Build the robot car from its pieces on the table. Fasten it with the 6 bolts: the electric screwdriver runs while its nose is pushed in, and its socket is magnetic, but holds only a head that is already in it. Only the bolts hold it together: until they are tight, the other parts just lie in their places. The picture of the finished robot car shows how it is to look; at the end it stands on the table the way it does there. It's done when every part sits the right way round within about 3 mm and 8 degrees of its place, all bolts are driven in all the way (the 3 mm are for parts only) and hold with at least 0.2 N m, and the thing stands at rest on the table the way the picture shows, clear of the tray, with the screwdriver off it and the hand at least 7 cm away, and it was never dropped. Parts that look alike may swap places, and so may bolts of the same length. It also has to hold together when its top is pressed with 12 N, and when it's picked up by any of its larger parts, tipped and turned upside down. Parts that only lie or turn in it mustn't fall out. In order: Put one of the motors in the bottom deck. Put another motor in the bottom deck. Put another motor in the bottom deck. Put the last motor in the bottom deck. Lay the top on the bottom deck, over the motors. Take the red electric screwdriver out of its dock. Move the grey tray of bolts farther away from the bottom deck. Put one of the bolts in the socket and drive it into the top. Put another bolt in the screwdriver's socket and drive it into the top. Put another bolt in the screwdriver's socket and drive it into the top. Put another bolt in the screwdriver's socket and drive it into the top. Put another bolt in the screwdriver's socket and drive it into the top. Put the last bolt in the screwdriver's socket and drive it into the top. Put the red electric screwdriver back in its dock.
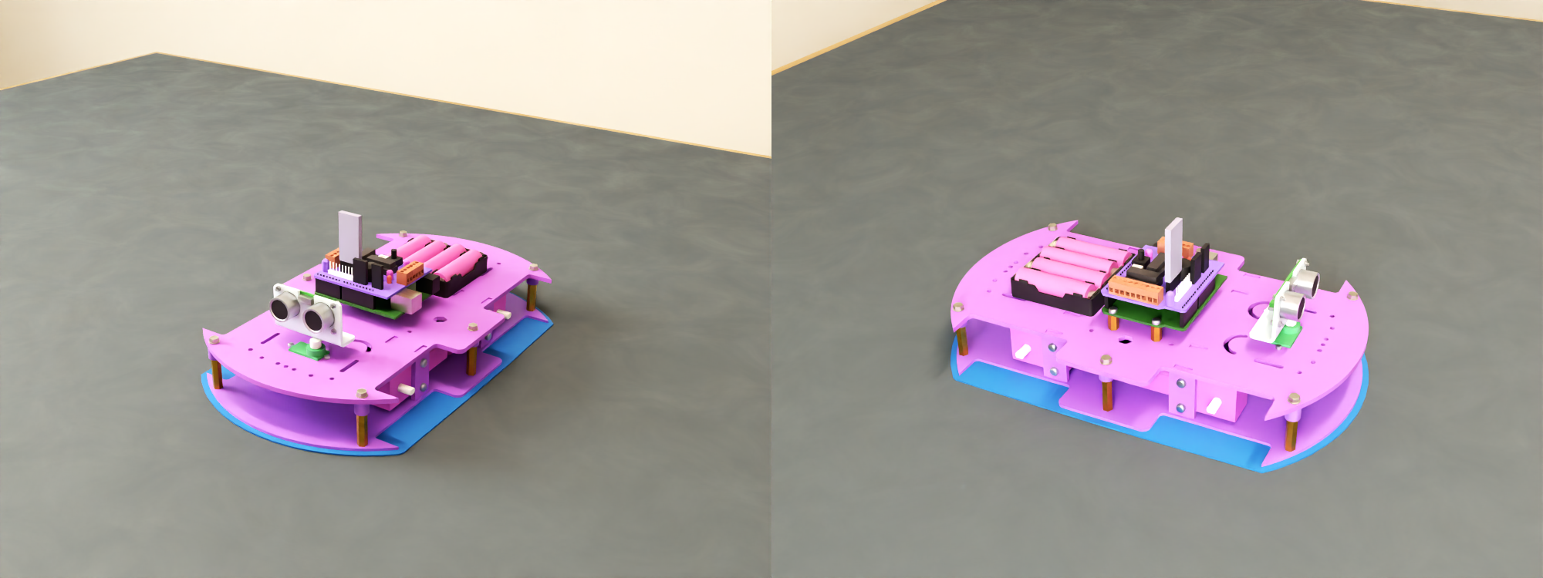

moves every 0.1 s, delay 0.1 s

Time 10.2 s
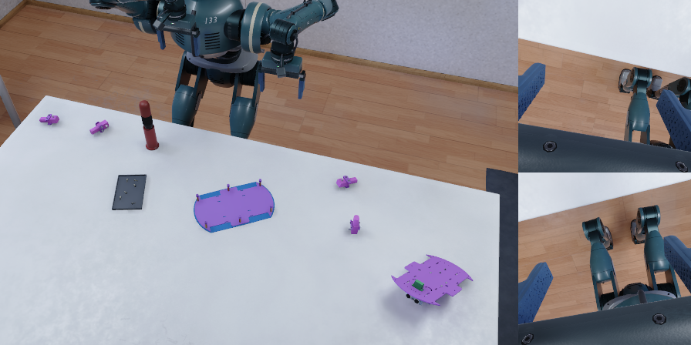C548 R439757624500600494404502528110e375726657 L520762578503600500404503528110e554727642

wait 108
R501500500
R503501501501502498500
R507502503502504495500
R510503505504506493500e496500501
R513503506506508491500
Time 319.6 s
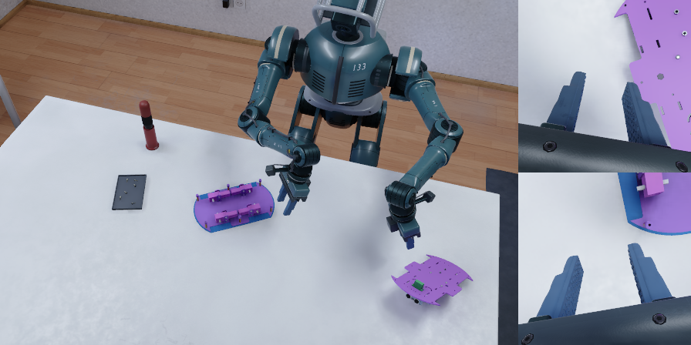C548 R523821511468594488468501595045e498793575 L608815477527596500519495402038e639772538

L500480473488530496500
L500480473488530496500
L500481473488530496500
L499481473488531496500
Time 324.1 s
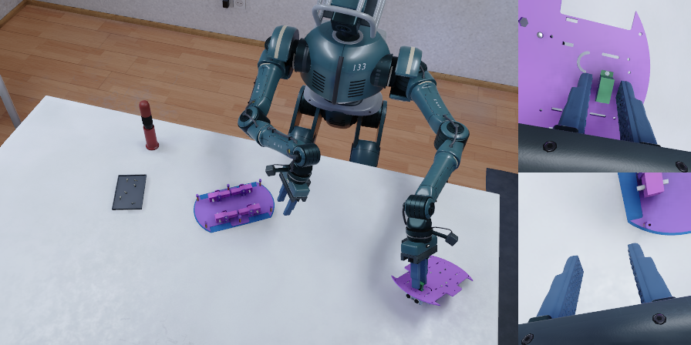C548 R523821511468594488468501595045e498793575 L610816443507582443430463439026e644775538

L500500499
L500500500500500500474
hold
hold
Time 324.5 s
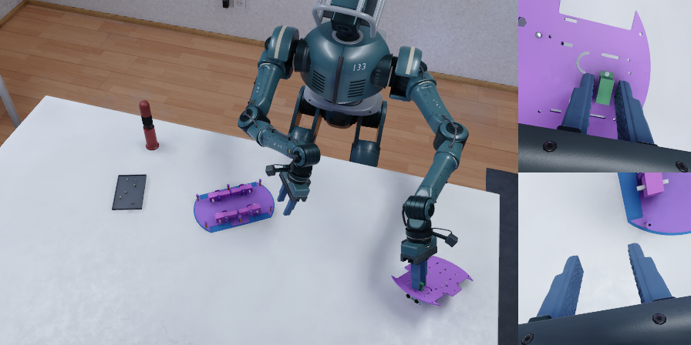C548 R523821511468594488468501595045e498793575 L610816442507582443430463439018e643775538

hold
hold
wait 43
R500499501499499498534 L500496499
R499496505497497492500e482503506 L500485499
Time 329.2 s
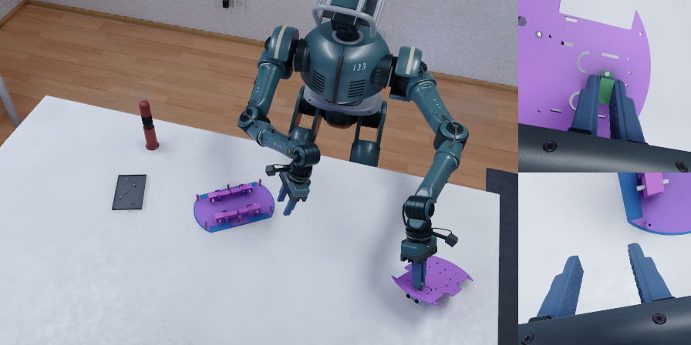C548 R523821511469594488468501595046e498794575 L610816442507582443430463439012e643775538

R498492509494495485500e466503513 L499472501500500501500
R498486513491493478500e454502520 L495464506501501502500
R499483516490492474500e448501527 L488464512501503505500
R498482518489491473500e449504532 L479470522502506510500
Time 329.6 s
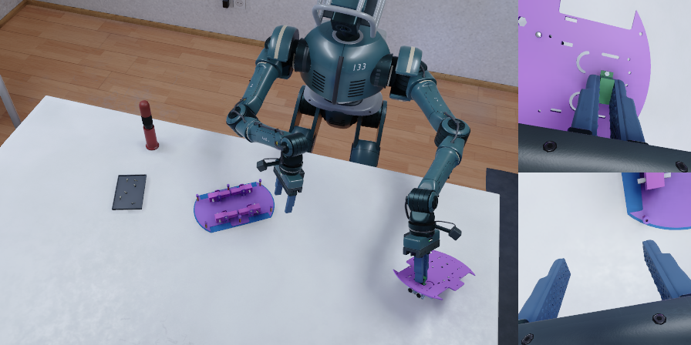C548 R522817514488597478463516592077e486794580 L609807443505582443431462439012e644771539

R498481518489491472500 L472477530504507514500
R499480519489491472500 L470482534504508515500
R499479519490491472500 L469485535504509515500
R499479519490491472500 L471486535504509516500
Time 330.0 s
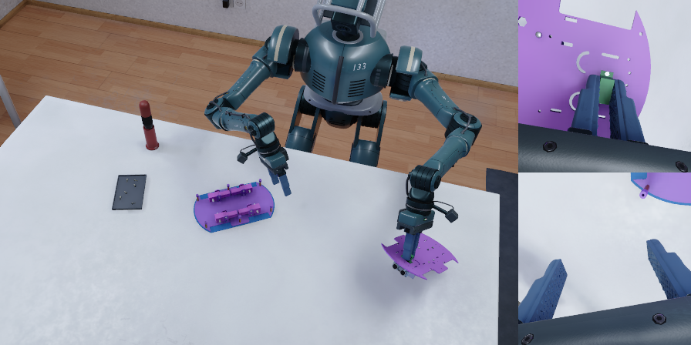C548 R521809522529588464464545581079e469800594 L599797454485584447433452443012e652768541

R498479519489491472500 L471485536505509516500
R497478520489491473500 L471486536505509516500
R496477520489491473500 L470486536504509516500
R495477519489491473500 L471485536504509516500
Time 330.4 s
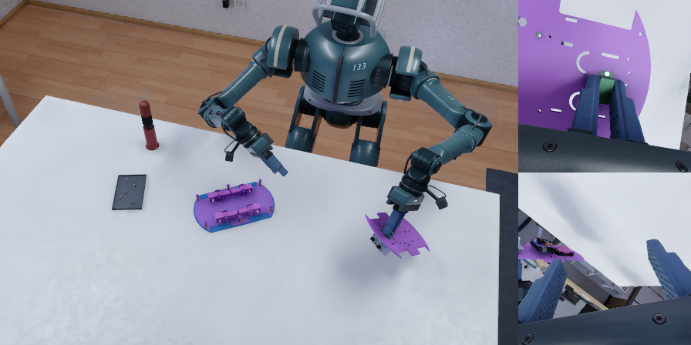C548 R520799531565563457477570568079e463811608 L588791469459580456439440448012e661771544

R495477519489491473500 L471485536504509516500
R495476520489491473500 L471486536504509517500
R498478518490492475500 L471486536504509517500
R504482513492493480500 L472484536504509516500
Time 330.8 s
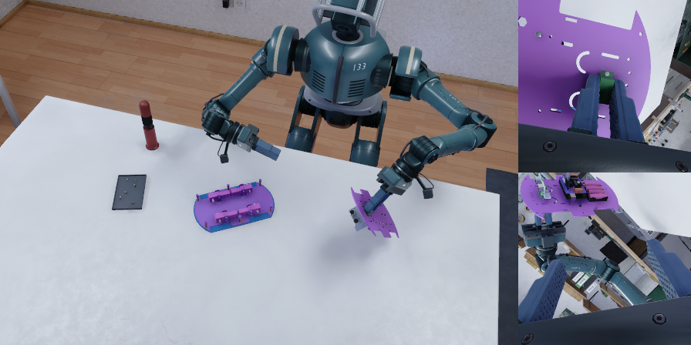C548 R518789539588525460501585553079e465822618 L576785484436570467448429452012e666775546

R511488508495495486500 L472483537505509516500
R514494502497497493500 L473483536505509516500
R512498499499499498500 L472482536504509516500
L471481536504509516500e500509500
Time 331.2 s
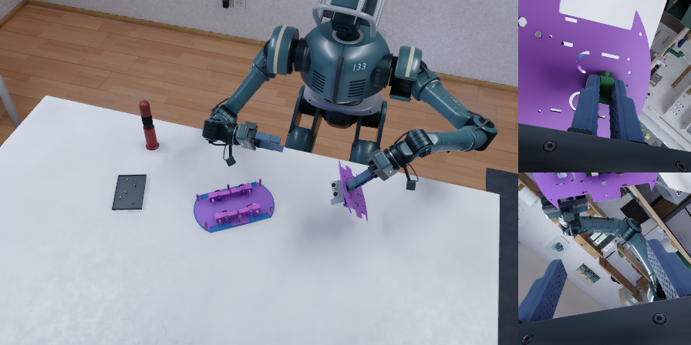C548 R521783543594501465516588546079e471828618 L564778501416552482461421453012e667780547

R502501499e499500500 L471482536504508516500
L471483534504508516500
R497502498 L507509484499497493500 B500500500
R498502498 L519512469
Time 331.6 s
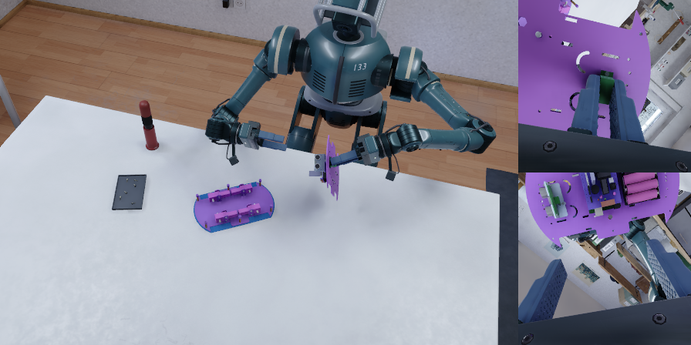C548 R522783543594502465515588546079e471829618 L554772515406533493474416453012e667783547

L512506481499497493500
hold
hold
hold
hold
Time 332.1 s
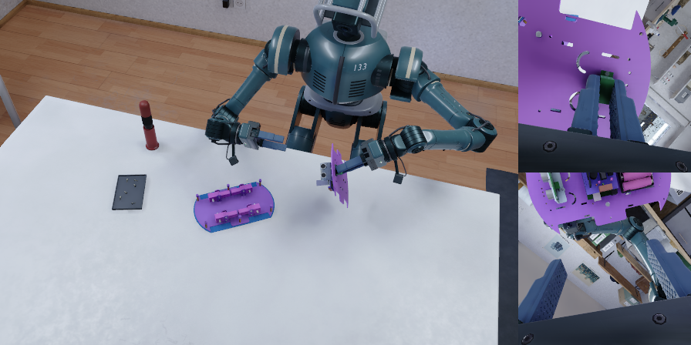C548 R522783543594502465515588546079e471829618 L559775508411543487467418454012e667781547

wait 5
L497500498501500500500
hold
L497501498
hold
hold
hold
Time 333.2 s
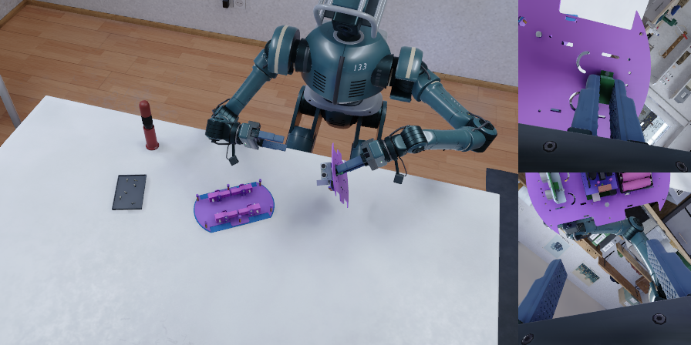C548 R522783543594502465515588546079e471829618 L560774508411543487467418453012e667781547

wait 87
R498498498 L497498498
R498491498e500489500 L497491498e499490500
R498481498e501479501 L497482498e500480500
R499475500e501472502 L499474500e500473500
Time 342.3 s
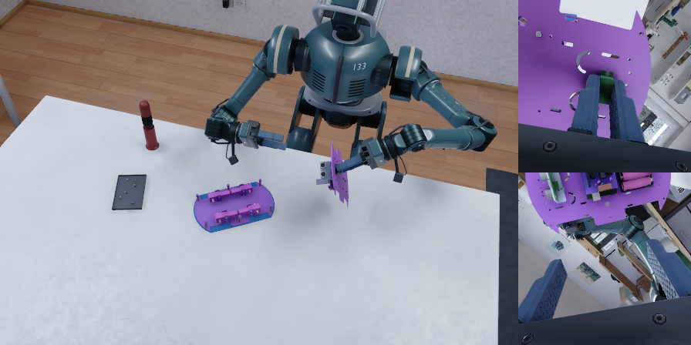C548 R522780542594501465516587546079e471827617 L559772507411544487466418453012e667779547

R501471501e501469502 L501470501e500470500
R500471500e502467502 L500470500e500468500
R500471500e503467503 L500470500e501469501
R500473500e505468504 L501473500e500472501
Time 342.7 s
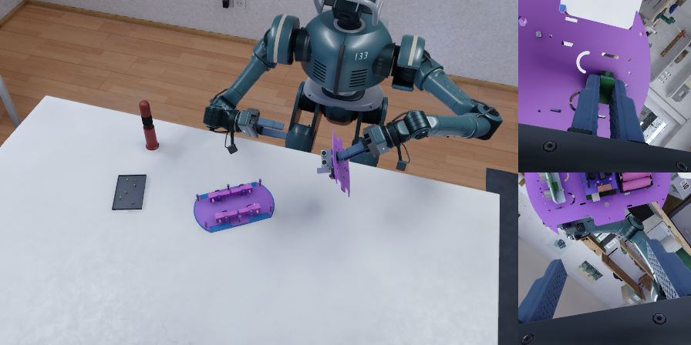C548 R522766543594502465515587546079e469813617 L559757507411544487466418453012e667763547

R500478500e506472504 L500478500e500478501
R500485500e507479505 L500486500
Re506488505 L500493501
Le499500500
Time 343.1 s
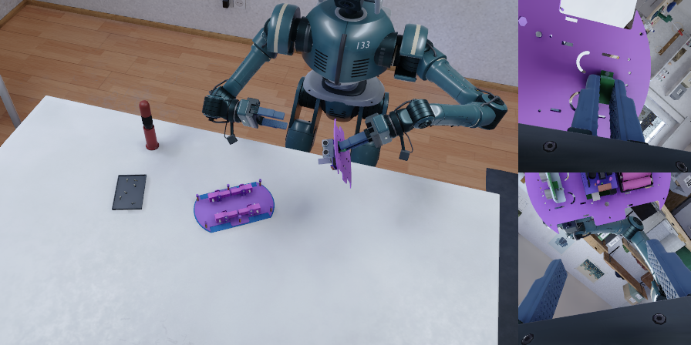C548 R522759543594502465515587546079e470806617 L559750507411544487467418453012e667757547

L500501500
hold
hold
hold
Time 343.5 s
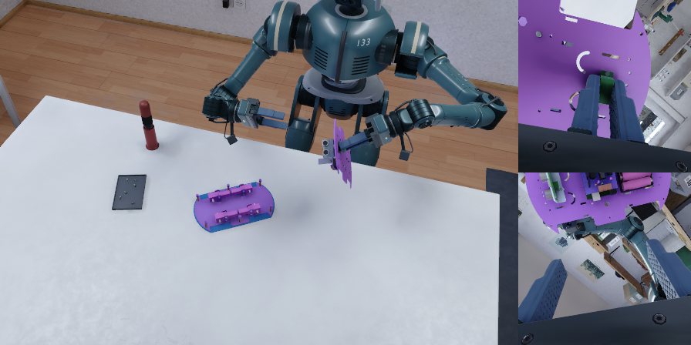C548 R522759543594502465516587546079e471805618 L559751507411544488466418453012e667757547

hold
L500500500
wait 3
L499499502
L494496509501502504500
L488492518502504508500
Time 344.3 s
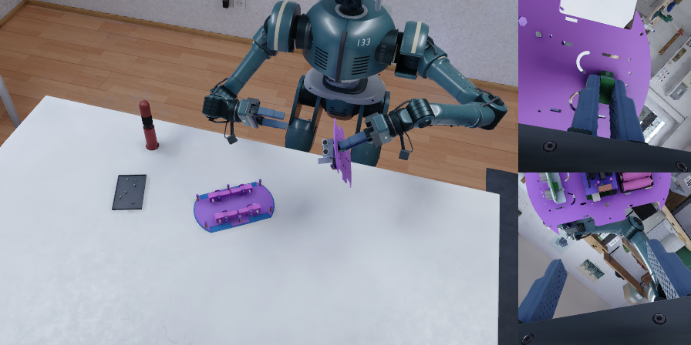C548 R522759543594502465516587546079e471805618 L558750508411543488467418453012e667757547

L482489526503506511500
L478486530503507513500
L478486529503507513500
L481488526503506512500
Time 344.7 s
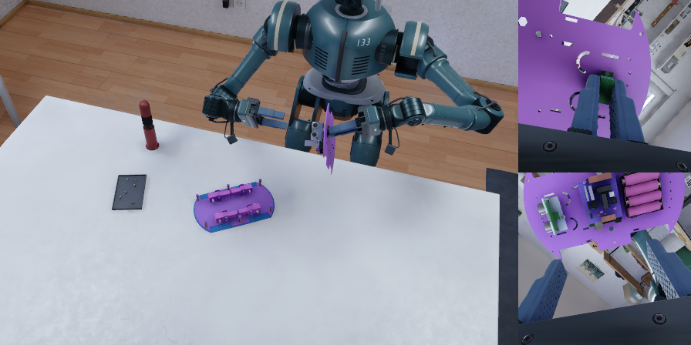C548 R522759543594502465516587546079e471805618 L551746518404528497477415453012e666761547

L487492518502504509500
L492494512502503505500
L497497506501502502500
L499499503
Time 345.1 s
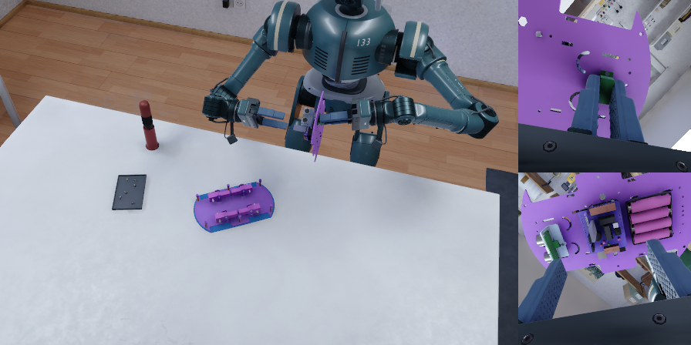C548 R522759543594502465516587546079e471805618 L546743525402518503483414451012e663764546

L500500501500500501500
hold
hold
hold
